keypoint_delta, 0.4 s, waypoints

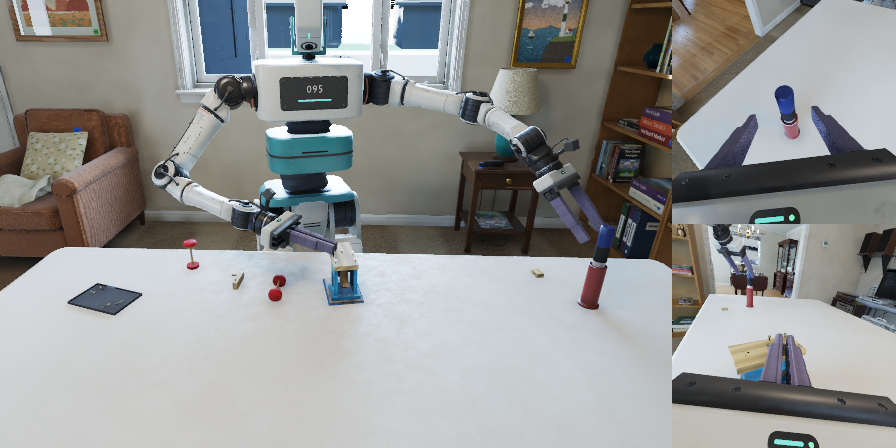R -12 513 1019, 90 15 -41, -41 1 -91, 6. L 608 455 990, 49 71 -51, -73 1 -68, 89. Base. Camera 642, 0 40 91, 100 0 0

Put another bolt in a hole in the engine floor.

R500502500502500504498500496 L499499501 B500500500
